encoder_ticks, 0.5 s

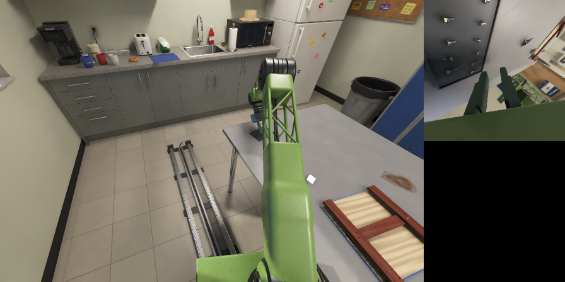R joints 12 61 73 -15 93 30, 845 -225 47, -76 -12 -64, -34 -77 54, 24. Torso joints 580. Base. Head -5 42. Camera 23 187 748, 74 -7 -67, -9 -100 0
2180,2745,2882,1873,3111,2392,24,580,0,0,2048,1990,2526

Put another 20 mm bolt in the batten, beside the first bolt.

2146,2784,2850,1774,3185,2040,28,580,0,0,2048,1992,2527
